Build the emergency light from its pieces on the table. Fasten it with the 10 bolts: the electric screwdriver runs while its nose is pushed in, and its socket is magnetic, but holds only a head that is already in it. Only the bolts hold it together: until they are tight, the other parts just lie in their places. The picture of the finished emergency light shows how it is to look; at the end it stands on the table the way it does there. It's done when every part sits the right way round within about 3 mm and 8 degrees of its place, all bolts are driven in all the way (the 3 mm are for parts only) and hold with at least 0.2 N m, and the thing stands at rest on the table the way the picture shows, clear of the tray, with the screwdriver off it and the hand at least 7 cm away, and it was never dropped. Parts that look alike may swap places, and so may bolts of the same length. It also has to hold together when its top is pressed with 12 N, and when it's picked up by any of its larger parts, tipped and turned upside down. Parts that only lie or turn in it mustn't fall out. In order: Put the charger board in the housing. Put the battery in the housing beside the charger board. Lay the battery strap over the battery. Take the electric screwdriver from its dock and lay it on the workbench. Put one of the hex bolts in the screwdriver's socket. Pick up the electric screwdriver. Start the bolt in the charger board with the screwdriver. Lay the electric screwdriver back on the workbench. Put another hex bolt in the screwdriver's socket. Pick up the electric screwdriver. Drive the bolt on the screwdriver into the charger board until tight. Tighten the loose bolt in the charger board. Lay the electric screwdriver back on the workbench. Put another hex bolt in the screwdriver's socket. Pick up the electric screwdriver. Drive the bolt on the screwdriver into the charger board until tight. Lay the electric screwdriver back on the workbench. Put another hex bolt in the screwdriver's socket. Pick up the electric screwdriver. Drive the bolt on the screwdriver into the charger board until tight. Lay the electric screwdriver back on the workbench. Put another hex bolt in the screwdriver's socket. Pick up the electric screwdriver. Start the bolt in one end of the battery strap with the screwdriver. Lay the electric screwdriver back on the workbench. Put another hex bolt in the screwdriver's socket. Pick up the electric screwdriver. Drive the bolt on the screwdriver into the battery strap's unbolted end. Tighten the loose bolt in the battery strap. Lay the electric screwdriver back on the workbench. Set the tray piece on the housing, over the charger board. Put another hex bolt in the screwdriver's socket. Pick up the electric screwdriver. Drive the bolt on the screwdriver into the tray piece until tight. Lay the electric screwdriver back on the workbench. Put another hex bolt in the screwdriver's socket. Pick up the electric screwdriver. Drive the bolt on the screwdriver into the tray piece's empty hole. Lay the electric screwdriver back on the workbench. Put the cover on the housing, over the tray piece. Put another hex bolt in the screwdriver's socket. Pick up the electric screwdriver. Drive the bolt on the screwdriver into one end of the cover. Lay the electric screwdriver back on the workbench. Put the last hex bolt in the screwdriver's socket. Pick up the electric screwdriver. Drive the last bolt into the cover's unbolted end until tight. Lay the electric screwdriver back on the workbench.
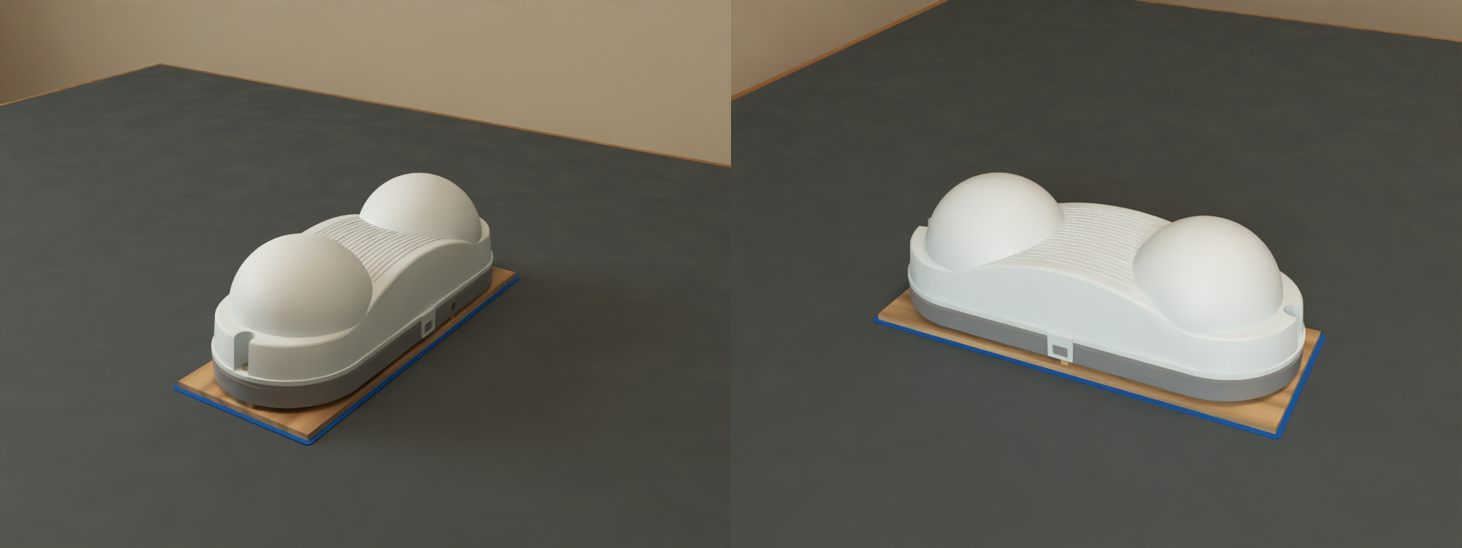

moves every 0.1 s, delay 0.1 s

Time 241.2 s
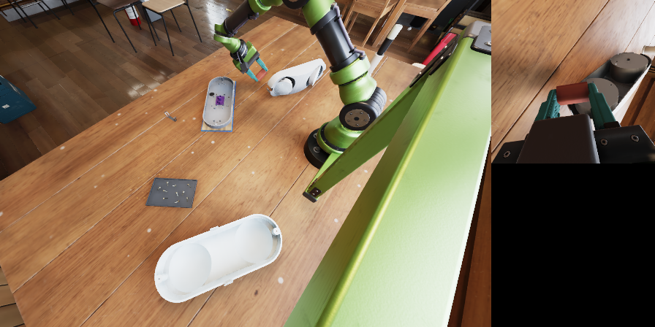C562 R515614423563576517569436534045e528528369

R468502477477477499500
R469501476477478499500
R469501477477478499500
R469503479477478499500
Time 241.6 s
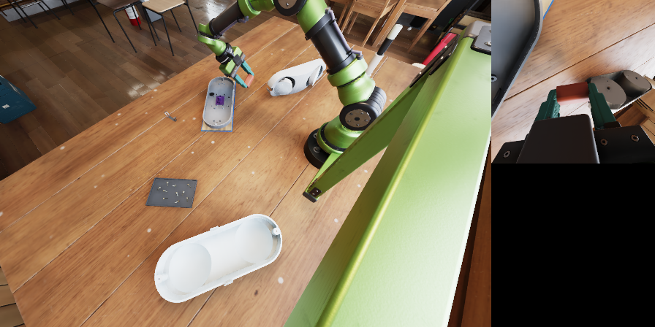C562 R501614412559580511548454575045e524532368

R469503479478478499500
R471503480480479499500
R475504483483482499500
R479505486486486500500
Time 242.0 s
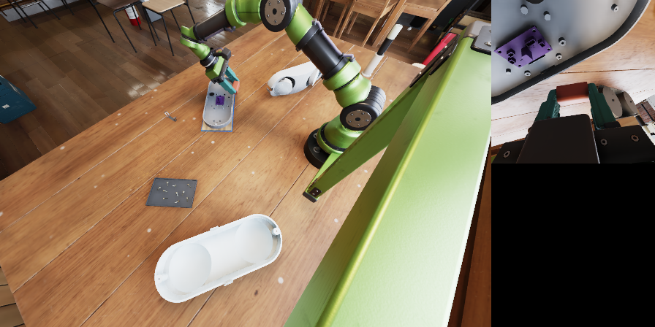C562 R487616403558582503518483597045e518539368

R485504490490490500500
R491503494494494500500
R496501497497497500500
hold
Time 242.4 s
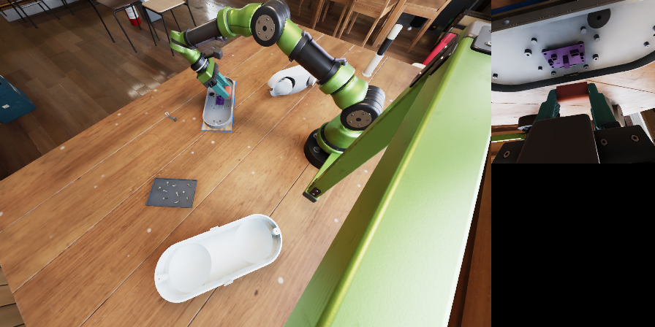C562 R480617398558582499502499600045e514546368

hold
hold
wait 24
R500502500500500499500
R500505500500500498500
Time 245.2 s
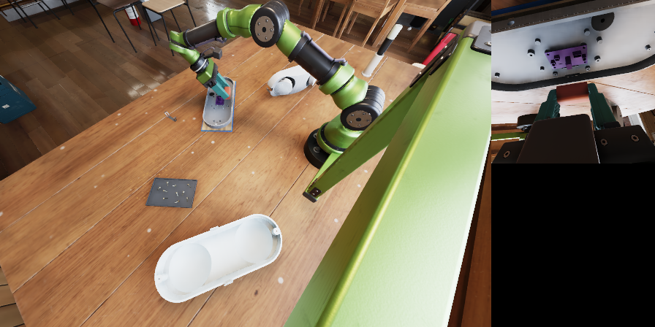C562 R480617398558581499501500600045e514546368

R500509500500500497500
R501513501500500497500
R501513501500500497500
R501512500500500497500
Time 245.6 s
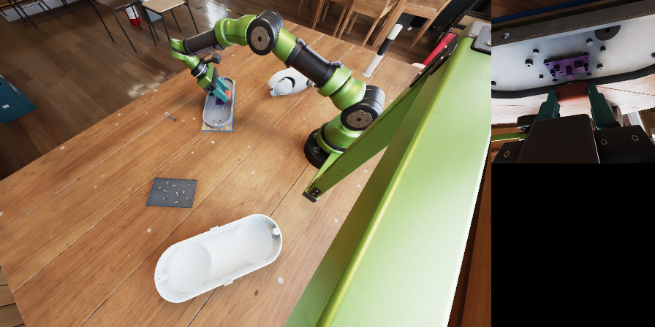C562 R480622398562579499501500600045e512550368

R500509500
R500506500500500499514
R500503500500500500509
R500501500
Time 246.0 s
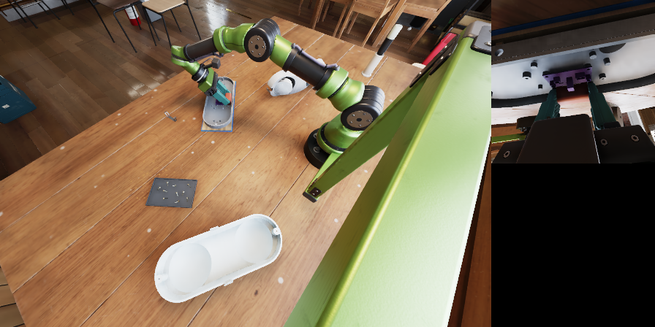C562 R480625398564577499501500600045e510555368

hold
hold
hold
hold
hold
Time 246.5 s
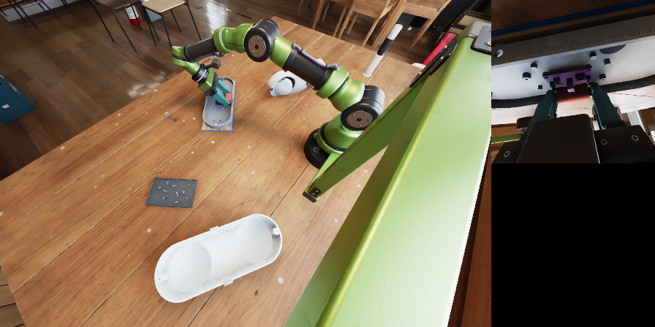C562 R480626398563577499501500600054e510555368

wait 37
R499499500
R498498500
R497497499
R496495499
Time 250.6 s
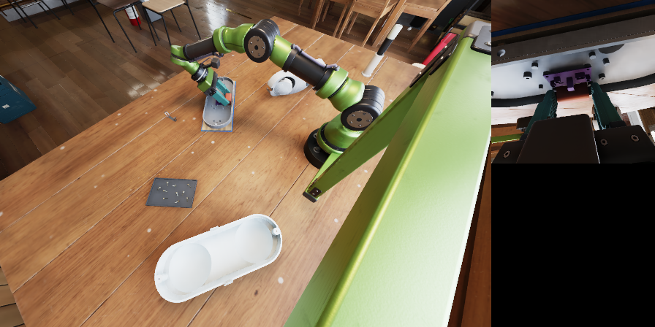C562 R480625398563577499501500600054e510555368

R495494500
R495494501
R495493501
R494493500
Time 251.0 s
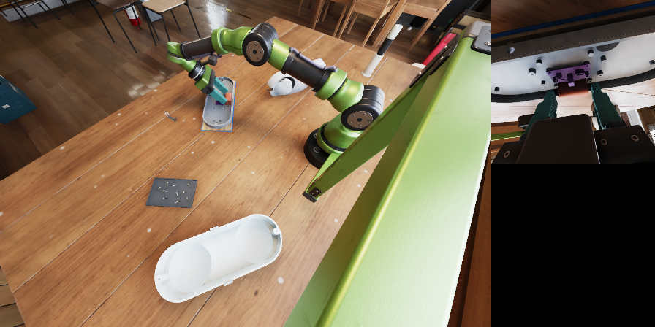C562 R478622398563577499501500600054e509557367

R494494500
R493494500499499502523
R489493499498497505500
R485493498496495508500
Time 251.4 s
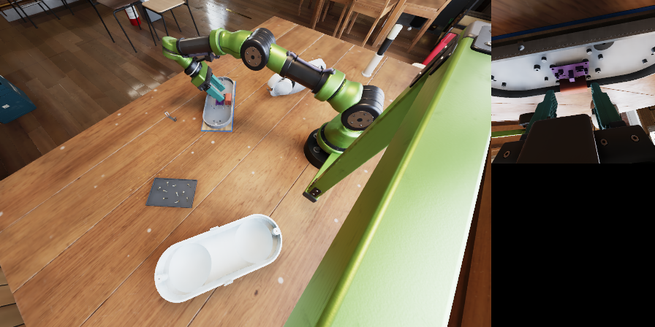C562 R474619398562579499500501600054e508559366

R479493495493491514500
R474494492491488520500
R468495491489486523500
R465496490488485525500
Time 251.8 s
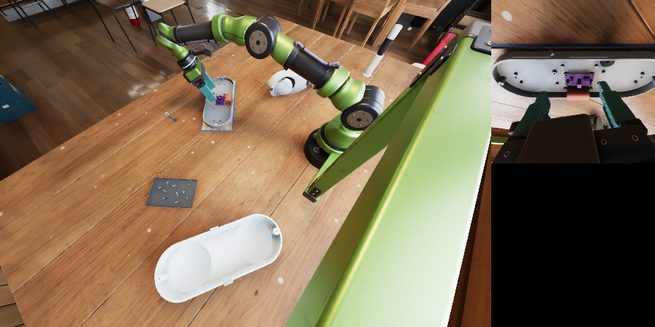C562 R464616395541591497483511598077e511553367

R465498490488484526500
R465500489488484526500e517489519
R465502488487484526500
R465503487487484527500
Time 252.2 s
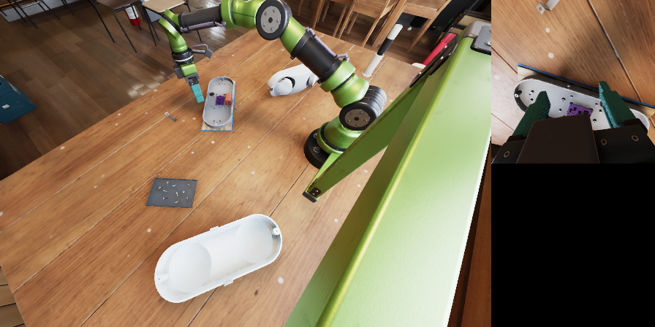C562 R449616391506599485455516588077e517546373

R466505488488485526500
R467505489488485525500
R470505490489486523500
R474506492491488520500
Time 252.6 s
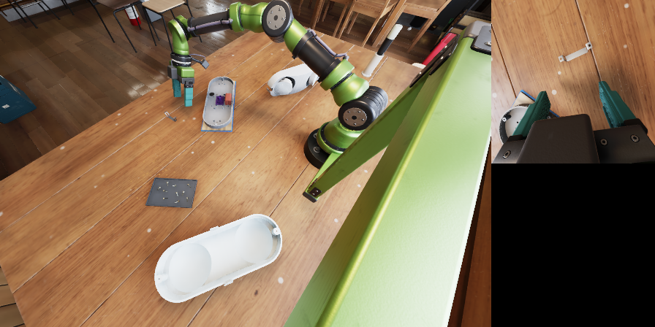C562 R434618385475590465431509572077e521550381

R482506494493491515500
R489505496495494510500
R494503498
hold
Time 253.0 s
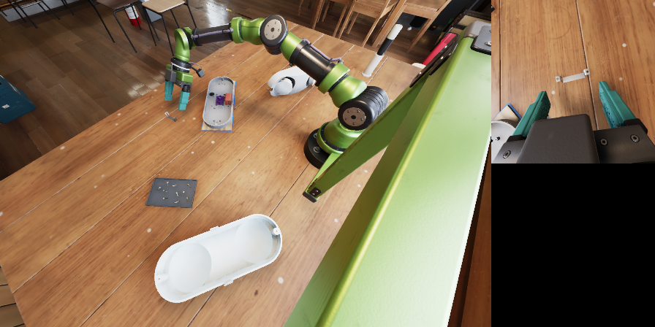C562 R427620383463580453422500562077e520560385

hold
R501500500
hold
hold
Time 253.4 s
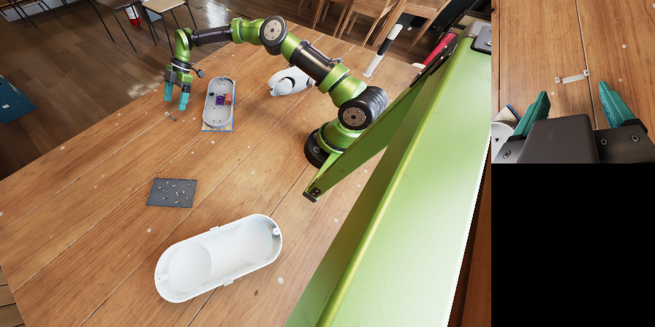C562 R427620383463580453422500562077e520560385

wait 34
R499501500
R498504498500499500500
R496508495500498500500
R493512493500497501500
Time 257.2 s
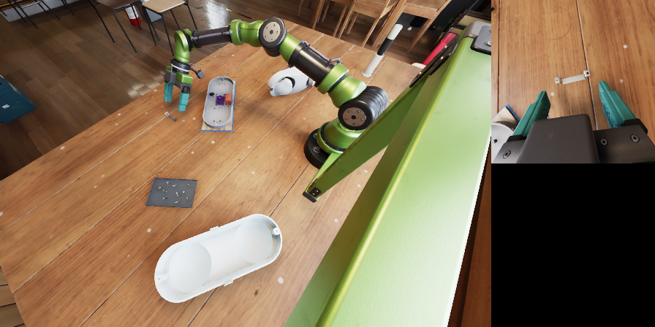C562 R426621382463580452421500562077e520561384

R492515491500497501500
R493515491500498500500
R494512492501498500500
R496508495
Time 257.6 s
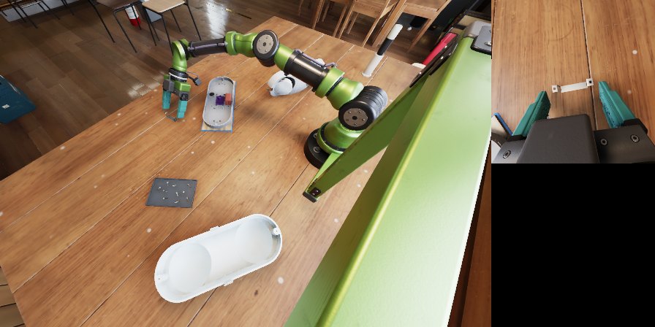C562 R423627378465580451419500558077e516567381

R498506497
hold
hold
R500500500500500500460
R500500500500500500460
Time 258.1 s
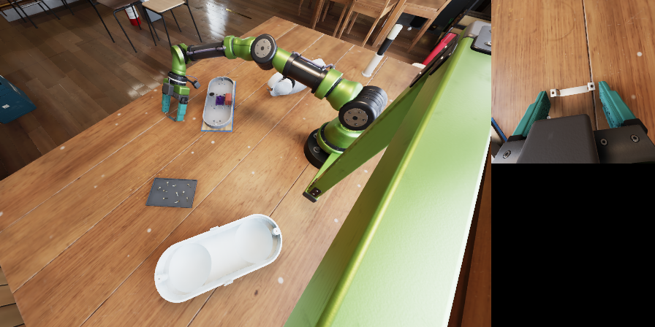C562 R422629377465580451418499558077e514569380

R500500500500500500460
R500500500500500500460
R500500500500500500490
R500500500500500500490
R500500500500500500490
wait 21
R500499500
R500495500
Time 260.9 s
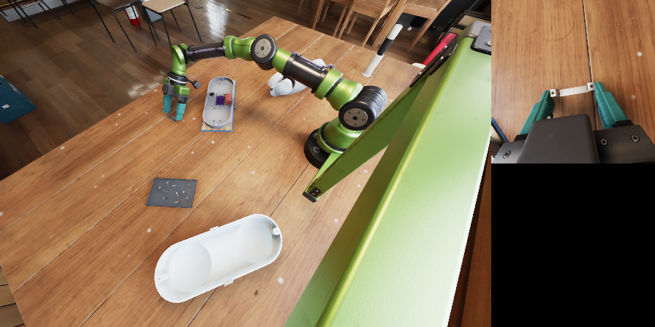C562 R422629377465580451418499558064e514569380

R501491500
R503485501500500499500
R505480504501501498500
R513479510504502495500
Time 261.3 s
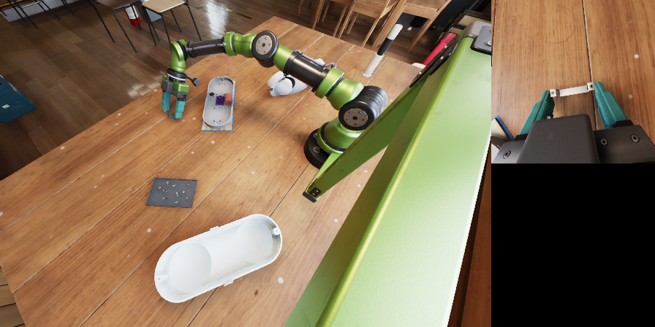C562 R423625377465580451418500558064e515566380

R522481516506503491500
R531483523509504487500
R539486529512505485500
R544489531513506483500
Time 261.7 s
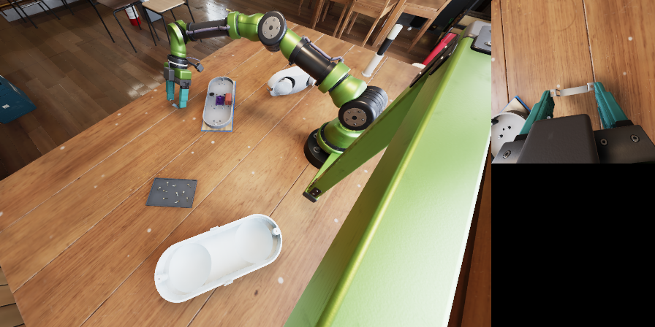C562 R432617384474588461422504562064e519554381

R547492532513507482500
R549494533514507481500
R549496533514506481500
R549497533514506481500e507487496
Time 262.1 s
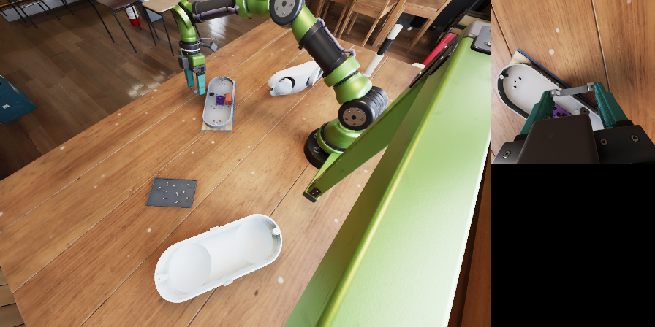C562 R452612398496598482431510571064e525542380

R549498533514507481500
R548500533514507481500
R547502532514507481500
R547505532514507481500
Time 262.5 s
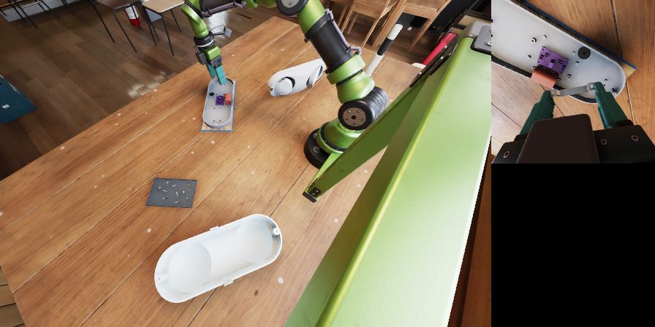C562 R474611413522597502442512580064e528536378

R546506533514506481500
R545507532514506481500
R544508531514507482500
R542510529513506483500
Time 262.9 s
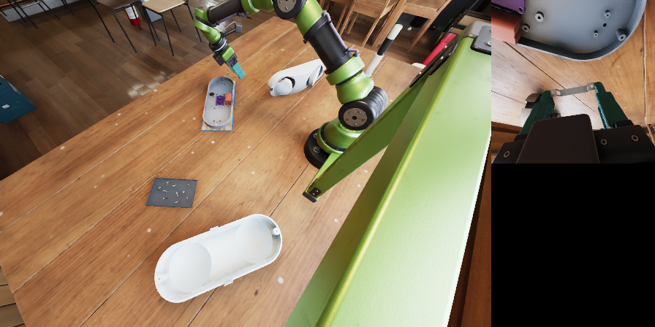C562 R494614427550585517454509588064e527537377

R539511527512505484500
R532512523510505487500e496517509
R524514518507504490500
R516516512505502493500
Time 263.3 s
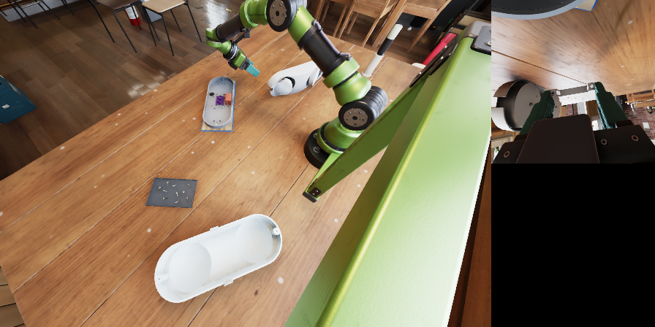C562 R512619439570567526464502593064e524544380

R510517506503501496500
R505517503
R502516502501500500500
R500511500
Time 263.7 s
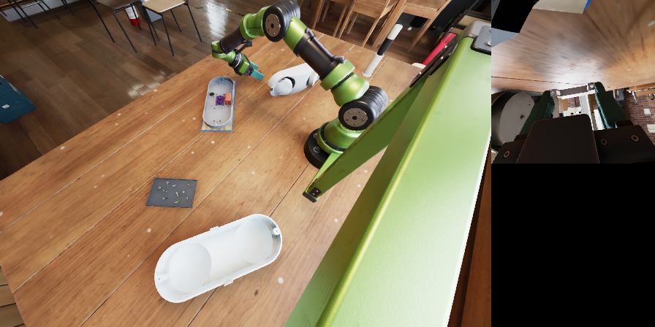C562 R517626443575560527466500594064e522550383

R499506500
hold
hold
hold
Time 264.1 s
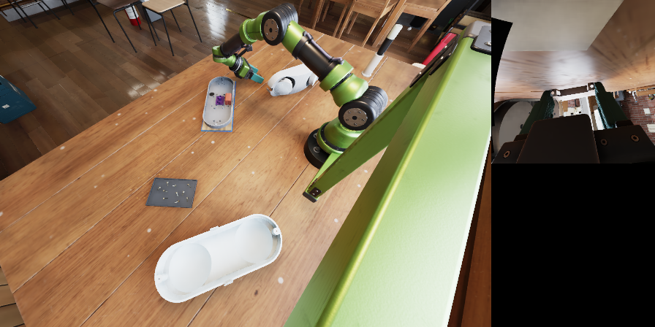C562 R517629443575560527466500594064e522553383

hold
hold
hold
hold
R500500500500500500514
R500500500500500500512
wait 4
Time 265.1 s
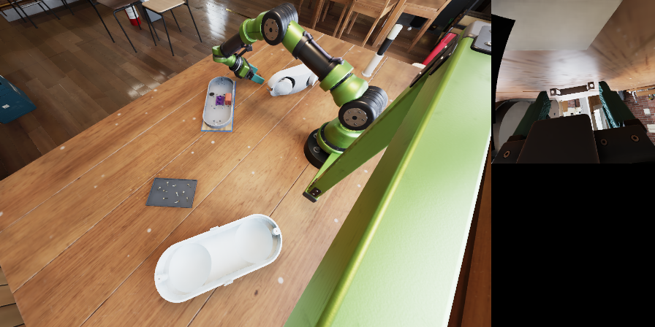C562 R517629443575560527466500594076e522552383

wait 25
R499499499
R496497498
R491494497
R487490495
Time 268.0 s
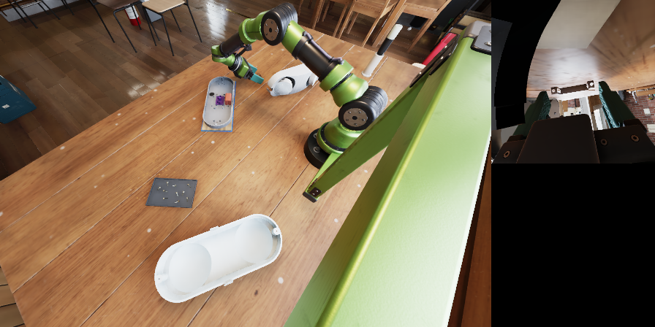C562 R515628443575560528466500594076e522552383

R486488495499500502500
R487489496498500505500
R492493497496500511482
R500497501493500518500
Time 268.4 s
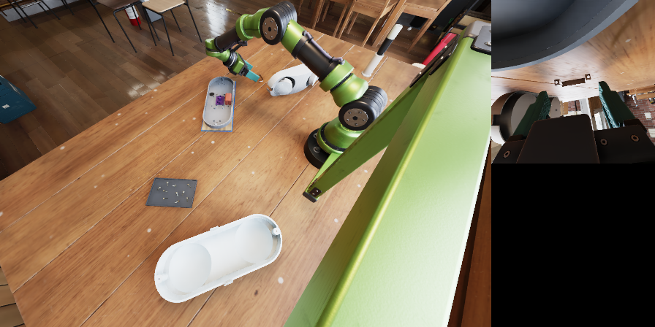C562 R510624440571565526466500594076e521551381

R506501503491500524500
R509503504490500528500
R511503503489500530500
R511503503488500531500
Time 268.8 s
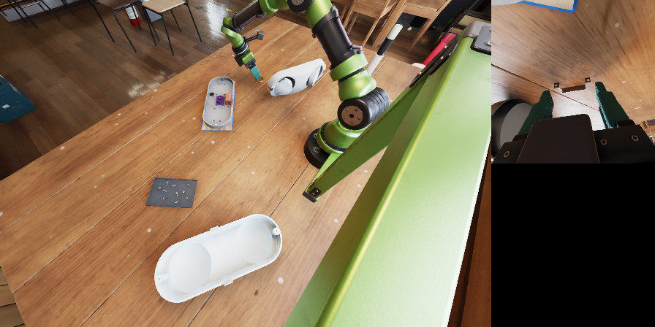C562 R513624442541590515466500594060e536537386

R511503503488500531500
R511501504488500531500e561493516
R511500504488500531500
R512499504488500531500
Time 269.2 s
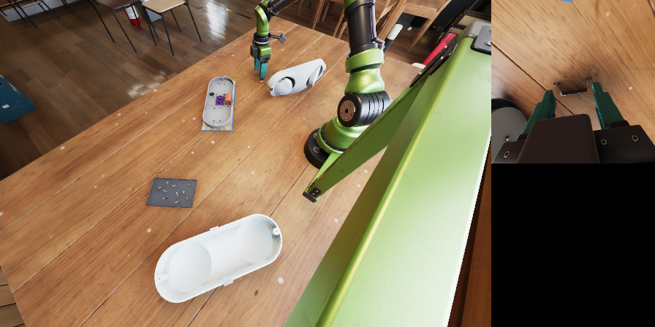C562 R518625443495600498466500594058e562530393

R512498504489500531500e551514511
R512497504489501531500e542517509
R512497504488500530500e529519509
R512496505489500528500e516518509
